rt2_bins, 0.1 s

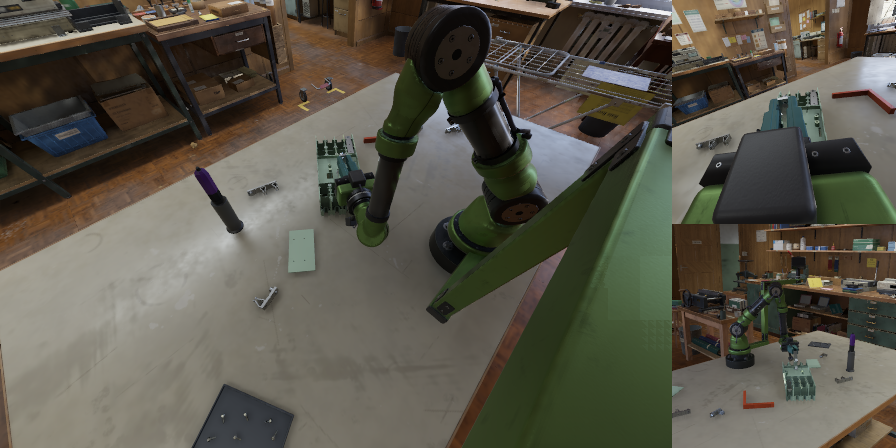R 352 96 149, 87 -50 5, -50 -87 0, 13. Camera 31 449 536, 41 -41 -81, -71 -71 0

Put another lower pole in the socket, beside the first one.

0 129 127 128 128 129 128 221
